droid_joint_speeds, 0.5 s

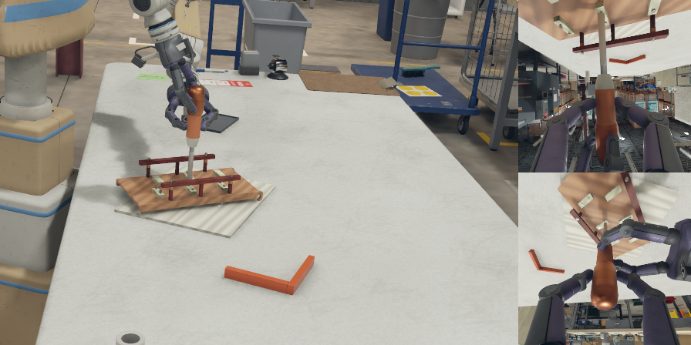R joints 111 21 -117 104 -59 -12 75, 488 -163 222, 44 7 -90, -13 99 1, 29, tips 0 -23 145, 0 23 145. L joints 68 3 -109 70 11 -8 -13, 486 -157 173, 43 -85 -31, 89 45 0, 23, tips 0 21 145, 0 -19 145. Torso joints 533. Base. Camera 1030 -1779 739, -22 91 -36, 96 27 9

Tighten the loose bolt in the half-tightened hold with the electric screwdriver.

[0.00, 0.00, 0.00, 0.00, 0.00, 0.00, 0.00, 0.89, 0.000, 0.000, 0.000, 0.000, 0.000, 0.000, 0.00, 0.00, 0.00, 0.00, 0.00, 0.00, 0.00, 0.94, 0.000, 0.000, 0.000, 0.000, 0.003, -0.001, 0.000, 0.000, 0.000, 0.000]
